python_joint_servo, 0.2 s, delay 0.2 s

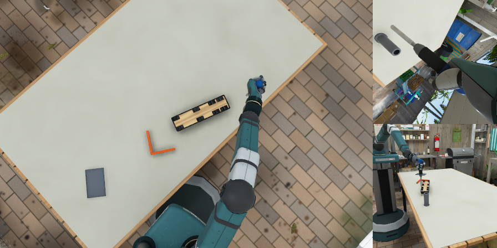R joints -20 52 85 -28 -92, 801 232 292, 92 -31 -24, 26 94 -22, 0, tips 36 63 102, 20 35 71, 6 37 68. Torso joints 710. Base. Camera 326 298 1386, 9 7 -99, 66 -75 1
arm.servo_j([-0.348, 0.899, 1.490, -0.490, -1.598])
arm.gripper.move(0.000)
arm.move_thumb(0.036, 0.063, 0.102)
arm.move_index(0.020, 0.035, 0.071)
arm.move_middle(0.006, 0.037, 0.068)
torso.move(0.710)
base.move(0.000, 0.000, 0.000)

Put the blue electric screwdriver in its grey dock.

arm.servo_j([-0.415, 0.899, 1.482, -0.475, -1.596])
arm.move_thumb(0.034, 0.065, 0.101)
arm.move_index(0.021, 0.045, 0.058)
arm.move_middle(0.006, 0.045, 0.054)
base.move(0.000, 0.000, -0.081)
